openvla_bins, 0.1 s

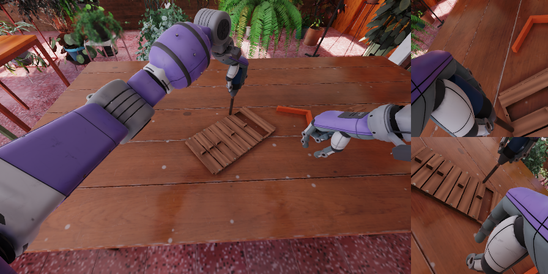R 276 30 418, 0 64 77, -53 -65 54, 9, tips 15 30 124, 15 64 125, 7 44 74, -10 40 66. L 102 -177 573, -1 66 75, -74 50 -45, 27, tips 16 -27 124, 21 -69 125, 4 -69 124, -12 -66 122. Base. Head 13 50. Camera 472, 0 -64 -77

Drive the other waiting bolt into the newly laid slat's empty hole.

128 128 128 128 128 128 23 128 128 128 128 128 128 128 128 128 128 128 128 128 128 128 128 128 128 32 128 128 128 128 128 128 128 128 128 128 128 128 128 128 128 128 128
